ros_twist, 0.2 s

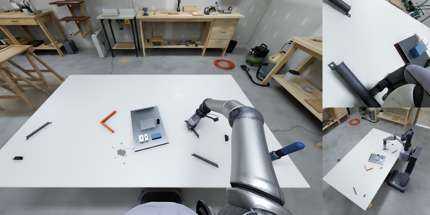R 509 -209 775, 3 -6 -100, -47 88 -7, 12, tips 13 22 104, 13 56 105, 6 37 61, -9 34 56. Base. Head 0 50. Camera 129 -2 1436, 65 0 -76, 0 -100 0

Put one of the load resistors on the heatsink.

twist: {linear: {x: 0.000, y: 0.000, z: 0.000}, angular: {x: 0.00, y: 0.00, z: 0.00}}
gripper: {position: 0.005}
thumb: {thumb_x: -0.001, thumb_y: 0.032, thumb_z: 0.000}
index: {index_x: 0.000, index_y: -0.026, index_z: 0.000}
middle: {middle_x: 0.000, middle_y: 0.000, middle_z: 0.008}
ring: {ring_x: 0.000, ring_y: 0.000, ring_z: 0.000}
cmd_vel: {linear: {x: 0.000, y: 0.000}, angular: {z: 0.00}}
head: {pan: 0.00, tilt: 0.00}
